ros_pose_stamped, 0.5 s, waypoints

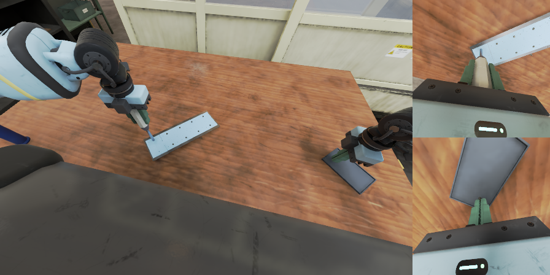R 496 -407 788, 0 0 -100, -99 15 0, 2. L 429 292 900, 0 0 -100, 17 -99 0, 30. Base. Camera 194 15 1257, 51 12 -85, 22 -97 0
right_pose: {position: {x: 0.4959, y: -0.4073, z: 0.7879}, orientation: {x: 0.653, y: -0.758, z: 0.001, w: 0.001}}
right_gripper: {position: 0.0016}
left_pose: {position: {x: 0.4288, y: 0.2917, z: 0.9000}, orientation: {x: 0.997, y: 0.083, z: 0.000, w: 0.001}}
left_gripper: {position: 0.0296}
base: {forward: 0.0000, left: 0.0000, turn_left: 0.000}

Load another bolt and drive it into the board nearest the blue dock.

right_pose: {position: {x: 0.4965, y: -0.4025, z: 0.8042}, orientation: {x: 0.687, y: -0.726, z: -0.014, w: -0.007}}
right_gripper: {position: 0.0000}
left_pose: {position: {x: 0.4291, y: 0.2912, z: 0.9089}, orientation: {x: 0.997, y: 0.083, z: 0.000, w: 0.000}}
left_gripper: {position: 0.0145}
base: {forward: 0.0001, left: 0.0001, turn_left: 0.000}
